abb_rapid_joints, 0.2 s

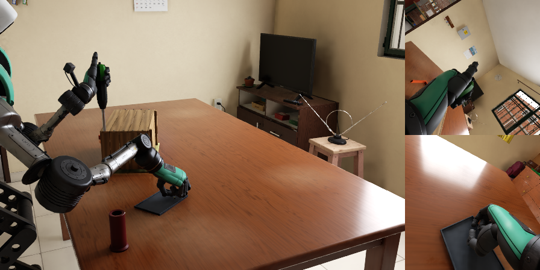R joints 49 39 -62 99 20 -69 79, 561 -134 5, 6 16 -98, 95 -31 1, 0, tips 18 36 106, 18 58 108, 6 44 74, -10 40 66, -21 39 59. L joints 26 17 -47 129 -84 -96 140, 466 166 370, 97 14 22, 18 -97 -16, 0, tips 67 -95 79, 21 -37 81, 6 -28 70, -11 -29 70, -29 -44 76. Torso joints 233. Base. Camera 156 -1243 582, 39 87 -30, 91 -41 0
T_ROB_R: MoveAbsJ [49.0,39.3,-61.9,99.1,20.0,-68.7,79.2], vmax, fine, tool0;
T_ROB_R: g_MoveTo 0.0;
T_ROB_R: Set_thumb [17.5,36.2,106.2];
T_ROB_R: Set_index [18.3,58.2,107.8];
T_ROB_R: Set_middle [6.3,43.6,73.9];
T_ROB_R: Set_ring [-9.9,40.0,66.1];
T_ROB_R: Set_little [-21.4,39.3,59.2];
T_ROB_L: MoveAbsJ [26.3,16.6,-47.2,128.8,-83.7,-96.0,140.4], vmax, fine, tool0;
T_ROB_L: g_MoveTo 0.0;
T_ROB_L: Set_thumb [66.6,-94.6,79.1];
T_ROB_L: Set_index [21.2,-36.7,81.4];
T_ROB_L: Set_middle [5.5,-28.1,69.9];
T_ROB_L: Set_ring [-10.5,-28.9,70.3];
T_ROB_L: Set_little [-28.6,-43.6,75.7];
Set_torso [233.5];
Set_base [0.0,0.0,0.0];

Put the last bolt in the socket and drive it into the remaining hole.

T_ROB_R: MoveAbsJ [48.5,39.3,-62.1,98.9,19.5,-68.2,79.5], vmax, fine, tool0;
T_ROB_R: Set_thumb [17.5,36.7,106.2];
T_ROB_R: Set_index [18.2,57.2,107.8];
T_ROB_R: Set_middle [6.1,43.6,73.6];
T_ROB_R: Set_ring [-9.9,40.0,65.6];
T_ROB_R: Set_little [-21.1,39.3,58.6];
T_ROB_L: MoveAbsJ [26.7,16.1,-46.9,129.4,-83.4,-96.0,139.1], vmax, fine, tool0;
T_ROB_L: Set_thumb [64.0,-95.6,79.8];
T_ROB_L: Set_index [21.3,-36.0,77.8];
T_ROB_L: Set_middle [5.5,-30.3,65.6];
T_ROB_L: Set_ring [-10.6,-30.4,66.5];
T_ROB_L: Set_little [-28.7,-43.3,74.7];
Set_base [-0.1,0.0,0.0];
